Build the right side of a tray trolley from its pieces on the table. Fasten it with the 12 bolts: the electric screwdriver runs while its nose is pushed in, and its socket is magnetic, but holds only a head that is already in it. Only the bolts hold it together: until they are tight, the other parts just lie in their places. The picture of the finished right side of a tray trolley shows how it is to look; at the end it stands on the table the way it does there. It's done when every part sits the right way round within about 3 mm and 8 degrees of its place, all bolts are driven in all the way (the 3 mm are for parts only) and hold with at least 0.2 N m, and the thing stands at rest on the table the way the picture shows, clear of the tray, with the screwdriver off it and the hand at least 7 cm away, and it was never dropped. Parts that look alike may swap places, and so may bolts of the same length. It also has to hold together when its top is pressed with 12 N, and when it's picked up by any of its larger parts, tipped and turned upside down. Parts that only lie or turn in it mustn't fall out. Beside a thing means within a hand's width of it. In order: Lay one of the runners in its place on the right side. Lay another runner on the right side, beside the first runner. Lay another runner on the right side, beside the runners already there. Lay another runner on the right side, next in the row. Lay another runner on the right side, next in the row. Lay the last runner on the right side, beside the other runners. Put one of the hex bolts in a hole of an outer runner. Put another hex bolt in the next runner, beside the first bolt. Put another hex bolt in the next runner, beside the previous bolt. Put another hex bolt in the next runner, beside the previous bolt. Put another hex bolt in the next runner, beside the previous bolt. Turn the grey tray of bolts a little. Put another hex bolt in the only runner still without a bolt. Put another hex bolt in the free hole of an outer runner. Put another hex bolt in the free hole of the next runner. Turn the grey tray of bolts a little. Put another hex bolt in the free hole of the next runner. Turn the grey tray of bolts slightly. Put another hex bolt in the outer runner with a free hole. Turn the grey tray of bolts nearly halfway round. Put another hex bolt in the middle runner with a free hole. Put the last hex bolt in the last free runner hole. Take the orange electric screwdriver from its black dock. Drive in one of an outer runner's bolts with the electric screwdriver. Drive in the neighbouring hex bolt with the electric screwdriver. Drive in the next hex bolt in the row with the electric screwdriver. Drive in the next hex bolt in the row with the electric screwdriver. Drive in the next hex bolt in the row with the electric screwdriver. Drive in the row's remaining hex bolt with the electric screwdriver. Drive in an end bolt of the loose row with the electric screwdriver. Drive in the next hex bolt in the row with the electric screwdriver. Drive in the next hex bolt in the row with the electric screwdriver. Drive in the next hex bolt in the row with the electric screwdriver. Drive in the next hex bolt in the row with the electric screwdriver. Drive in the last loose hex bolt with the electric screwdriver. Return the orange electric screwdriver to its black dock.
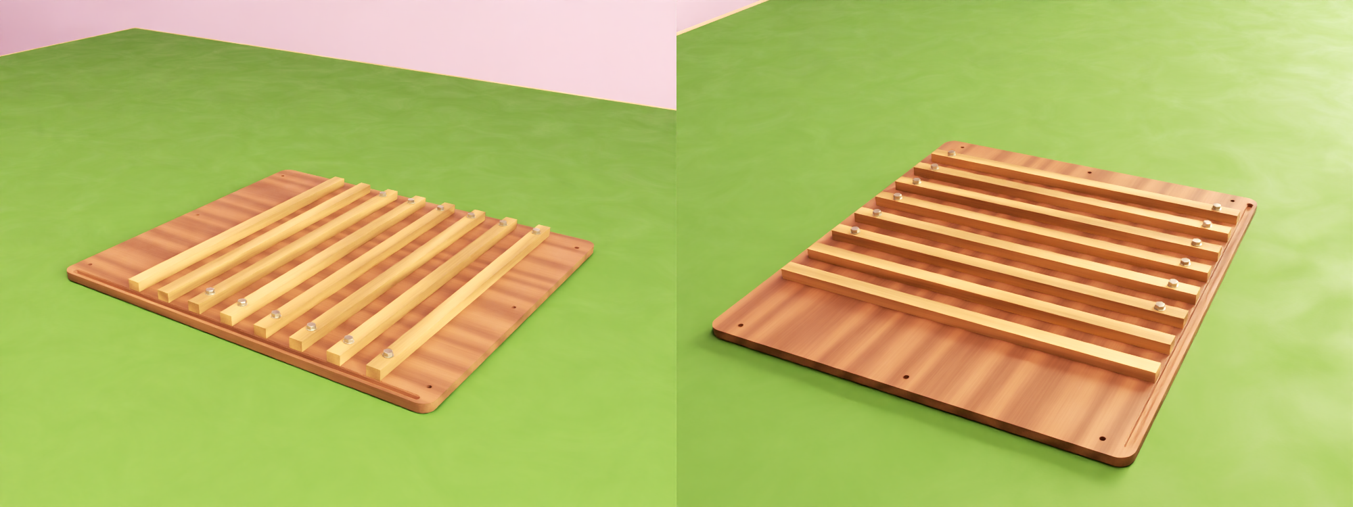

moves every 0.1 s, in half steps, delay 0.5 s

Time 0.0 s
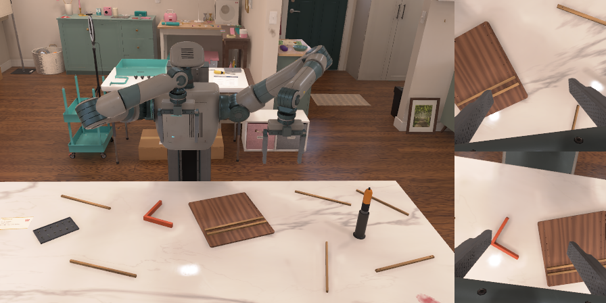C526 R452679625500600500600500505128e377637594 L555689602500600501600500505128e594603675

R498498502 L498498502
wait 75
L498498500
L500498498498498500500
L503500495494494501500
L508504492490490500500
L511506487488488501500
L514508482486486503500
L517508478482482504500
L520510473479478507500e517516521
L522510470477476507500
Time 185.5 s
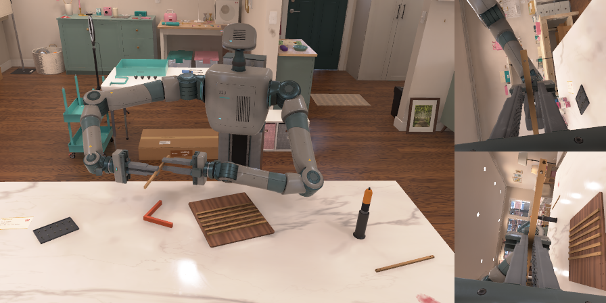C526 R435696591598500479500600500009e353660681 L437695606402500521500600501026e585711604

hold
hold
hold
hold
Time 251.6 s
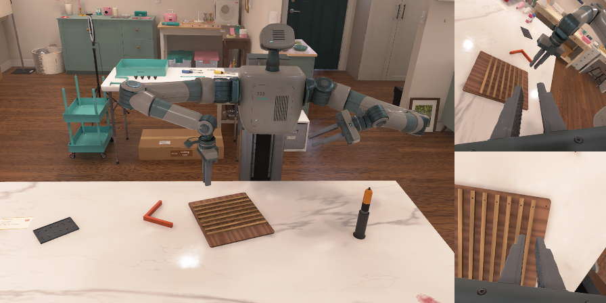C526 R480724617500600500464500593018e402636643 L583670610409542497468435569025e708668663

B479440501
B478440501
B479442501
B481446500
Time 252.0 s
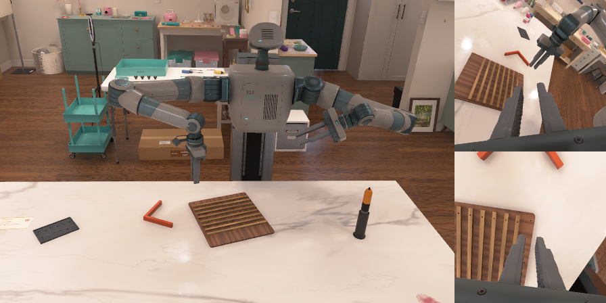C526 R465724622500600500464500593018e387636648 L568669615409542497468435569025e693667667

B483452500
B486461500
B489470501
B493481500
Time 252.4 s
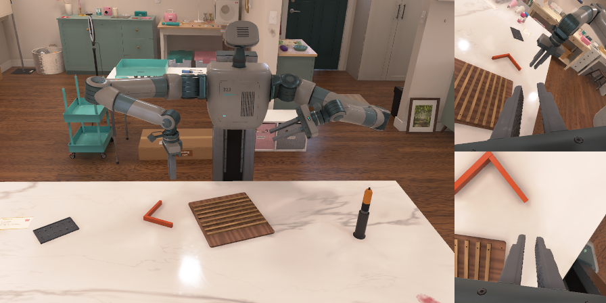C526 R439724629500600500464500593018e361636656 L542669623409542497467435569025e667667676

hold
hold
hold
hold
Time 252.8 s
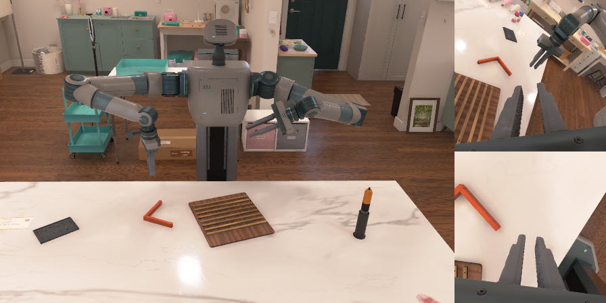C526 R417724636501600500464500593018e340636662 L520669630409542497467435569025e645668682

hold
hold
hold
hold
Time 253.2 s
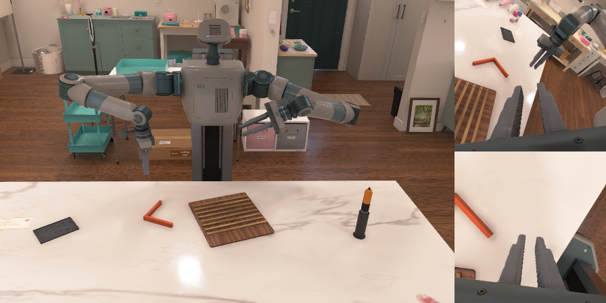C526 R413724637500600500464500593018e335636663 L516669631409542497467435569025e640668684

hold
hold
hold
hold
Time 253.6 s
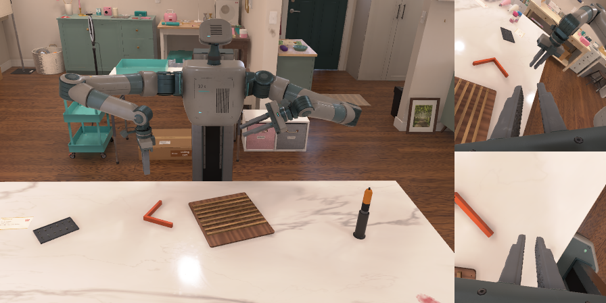C526 R413724638500600500464500593018e335636664 L516669632409542497467435569025e640668684

hold
hold
R500504502 L500504502
R500518502e502520498 L500518502e500522498
R500538502e502540498 L500538502e499542496
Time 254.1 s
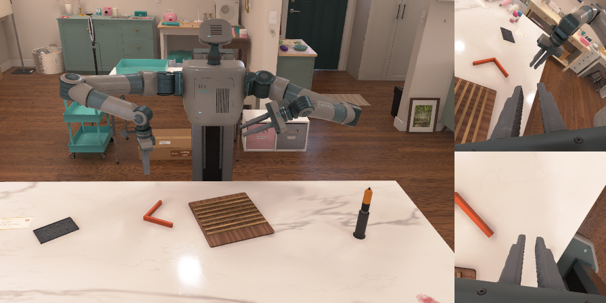C526 R413724637500600500464500593018e335636664 L516669631409542497467435569025e640668684

R498554502e500558500 L498554502e499560496
R500560500e500564500 L498560502e499566496
R500562500e502564500 L498562502e499566496
R500554502e502558500 L500556502e499560496
R500542502 L500542502
R500522502 L500522502e501526496
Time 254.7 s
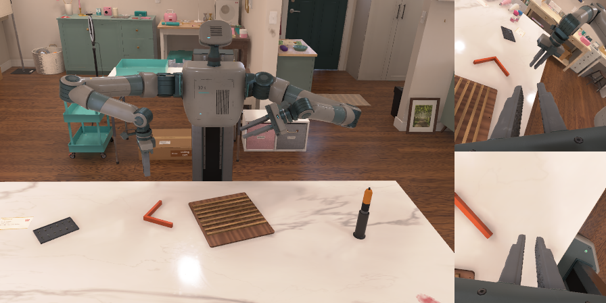C526 R413728638500600500464500593018e335639663 L516673632409542497467435569025e640671684

R500508502
hold
hold
hold
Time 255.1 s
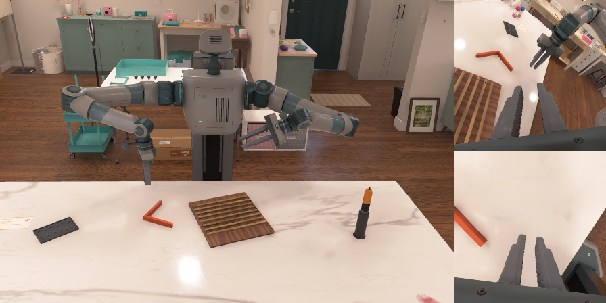C526 R413739637500600500464500593018e335651663 L516684631409542497467435569025e640682684

hold
hold
hold
hold
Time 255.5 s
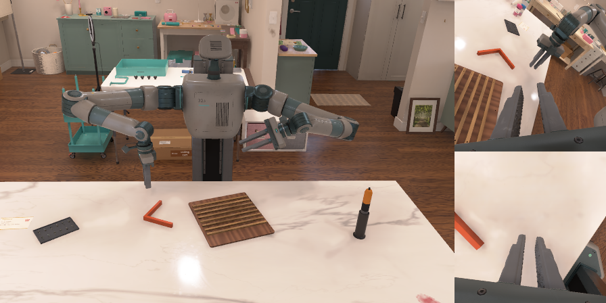C526 R413742637500600500464500593018e335655664 L516687631409542497467435569025e640685684

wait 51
R498498500500500500540
R496496491500500500540
R490494476500498500540
R485494452500496500540e505490495
R476490430500496500540
R467486407500494500520
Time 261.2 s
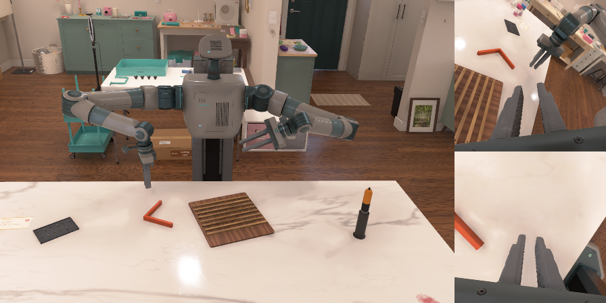C526 R413742637500600500464500593018e335654664 L516687631409542497467435569025e640685684

R457480393498492500500
R448480389498492500500e511490485
R438482389498490500500
R432480390498490500500
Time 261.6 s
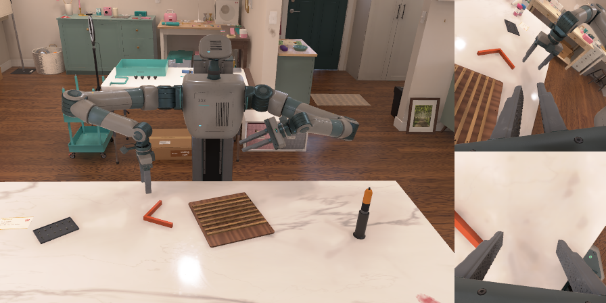C526 R412741633500600500463500593098e335654663 L516687631409542497467435569025e640685684

R426480392498490500500
R420478399498490500500
R414480409498490502500
R405480417497490503500e511496485
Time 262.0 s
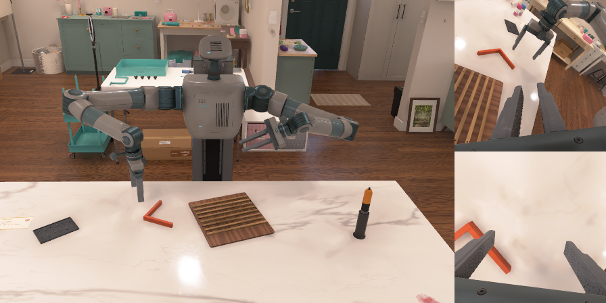C526 R405739615501600501459500591118e336653662 L516687631409542497467435569025e640686684

R401480424497492503500
R393480434496492501500
R389482443498490500500
R385484452498490502500
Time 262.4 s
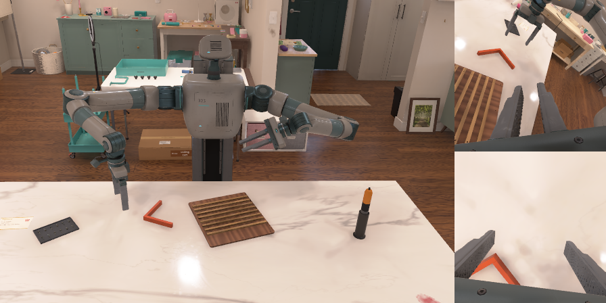C526 R392735595501600501453500588118e338652659 L516687631409542497467435569025e640685684

R382486459498490502500
R380486468498492502500
R381484474498492502500e513502485
R395484479498494502500
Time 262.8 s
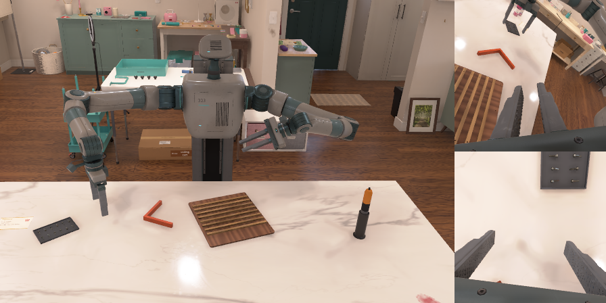C526 R374732580501600500448500585118e340652657 L516687631409542497467435569025e640685684

R411484485498494502500
R434486490
R454490496498496502500
R477494499
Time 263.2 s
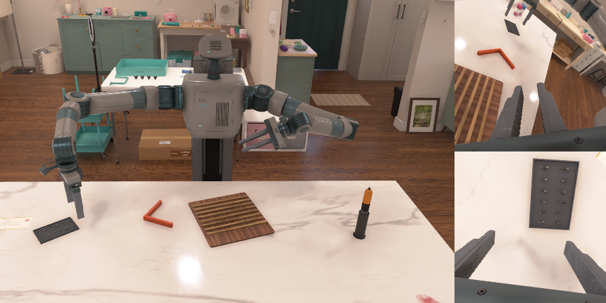C526 R353729572501600500442500582118e341653655 L516687631409542497467435569025e640685684

R490496500
hold
R500498502
hold
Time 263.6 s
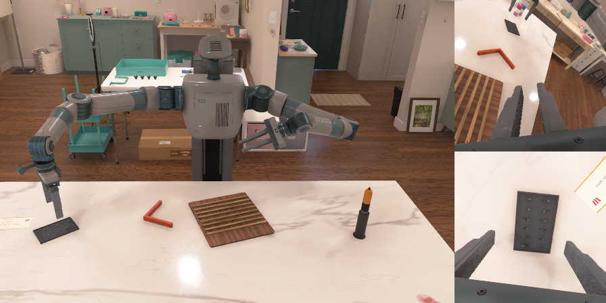C526 R336727568501600500439501580118e343654653 L516687631409542497467435569025e640685684

hold
hold
hold
hold
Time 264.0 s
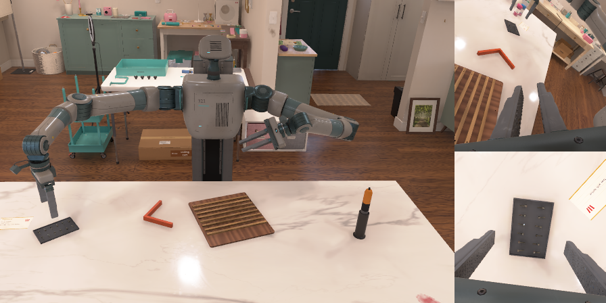C526 R333726568501600500438501579118e343654652 L516687631409542497467435569025e640685684

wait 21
R500498502500498500460
R500498502496494499460
R498500502491486496460
R495500503484476491460
R493502504479466488460
R490504502470456486471
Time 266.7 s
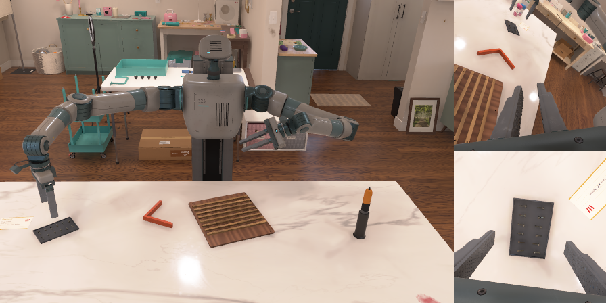C526 R333726568500600500439501579118e343654652 L516687631409542497467435569025e640685684

R488508503464448486500
R488510503460442487500
R488508503457442489500
R488510503453444492500
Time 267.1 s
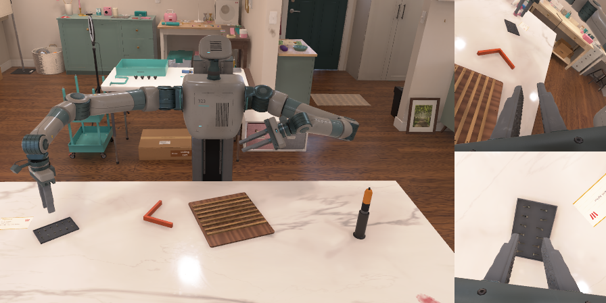C526 R332727568504600493431508572029e341655656 L516687631409542497467435569025e640685684

R486512503450446495500
R487514505448446497500
R489516505447448500500
R489518505445452502500
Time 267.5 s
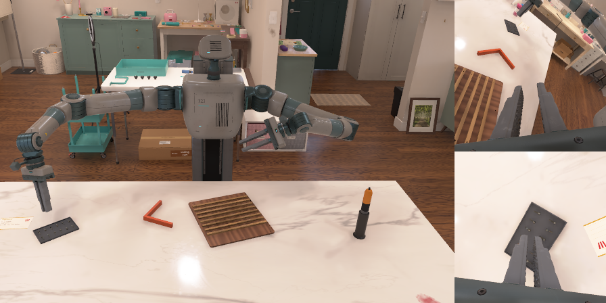C526 R330729568518595475413527541010e332659667 L516687631409542497467435569025e640685684

R489520505442454507500
R487522505441456509500
R487524507441460511500
R489526507443464511500
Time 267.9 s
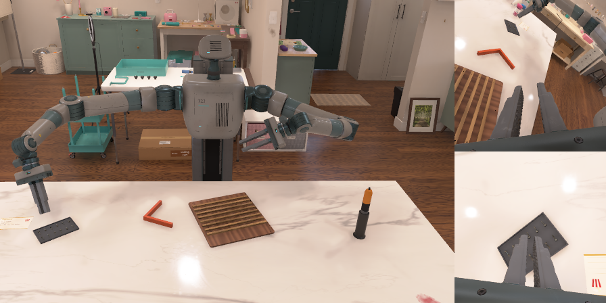C526 R327732568532584456407536499010e326666679 L516687631409542497467435569025e640686684

R491526506449470510500
R493528504457478510500
R495528503469484507500e509530486
R498526502480492504500
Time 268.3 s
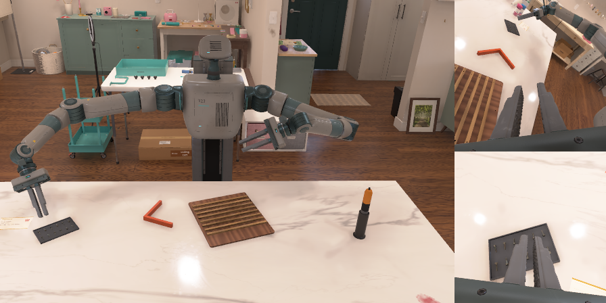C526 R325736568545567440411525461010e323672687 L516687631409542497467435569025e640686684

R500520502490496502500
R503514503
R503508503
hold
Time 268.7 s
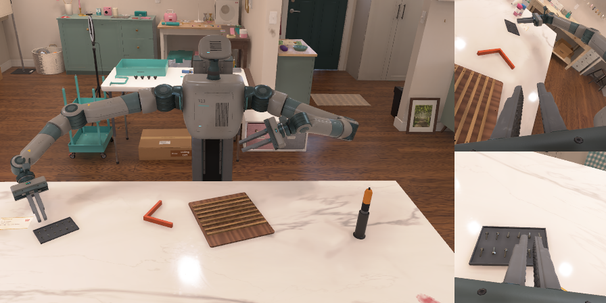C526 R323742569553550431419505442010e323680688 L516687631409542497467435569025e640686684

R502500502
hold
hold
hold
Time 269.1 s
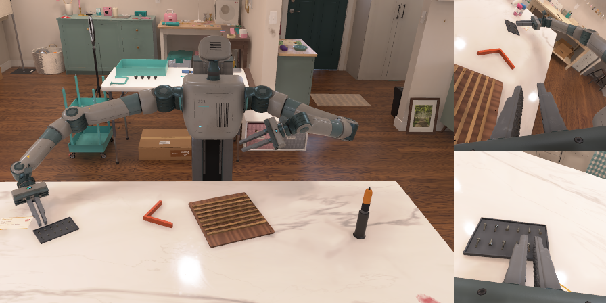C526 R323746569554546429420500439010e324683687 L516687631409542497467435569025e640686684

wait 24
R505498497
R512498489
R522498479500498502500
R530500469
R535500463498496502500
R536500461
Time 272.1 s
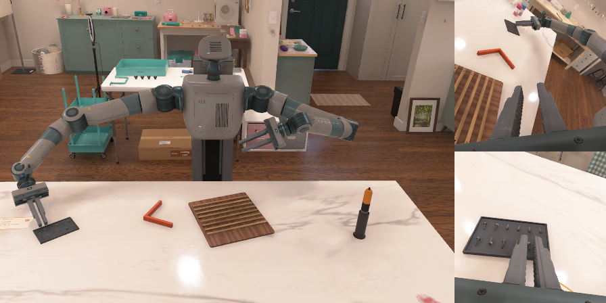C526 R323746569554546430420500439010e324683686 L516687631409542497467435569025e640686684

R528502469
R519506477500500500500
R511508487
R509508494
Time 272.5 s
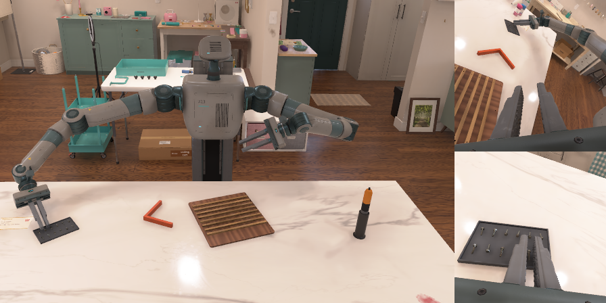C526 R327747565554547430421500438010e325684684 L516687631409542497467435569025e640686684

R506508499
R502506500
hold
hold
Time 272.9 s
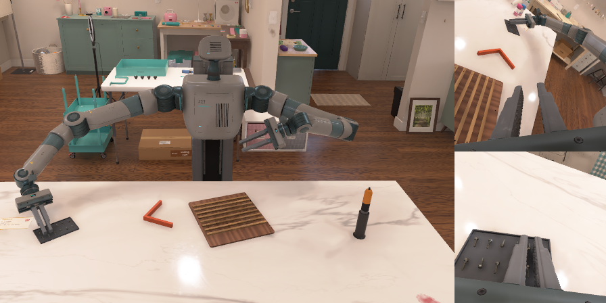C526 R331748559555547431422499438010e328686678 L516687631409542497467435569025e640686684

R502500502
R502500502500500500490
hold
hold
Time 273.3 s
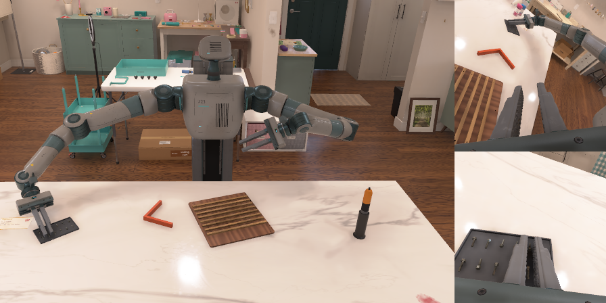C526 R332750558555547431422499438010e329687677 L516687631409542497467435569025e640686684

hold
hold
hold
hold
hold
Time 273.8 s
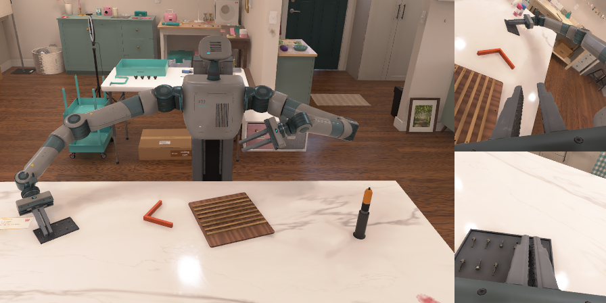C526 R332750558555546431422499438006e329687677 L516687631409542497467435569025e640686684

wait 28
R502494502
R505488503500500502500
R514476507501498504500
R525464513502496508500
R547456518501492514500
R565450524502490520500
R586450534504486526500
R601450539505484530500
R612456542505482532500
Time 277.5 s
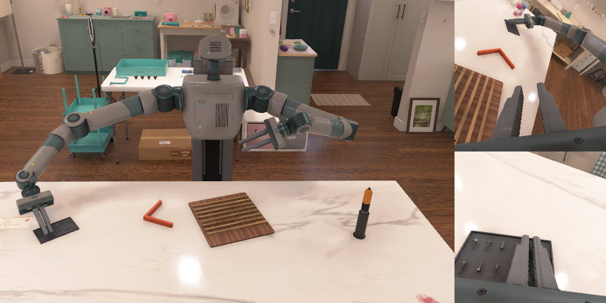C526 R333748558555547431422499437006e328686678 L516687631409542497467435569025e640686684

R618460541505480532500
R618464543505480532500
R617468545507478531500e502470491
R615470548507478531500 Le500502498
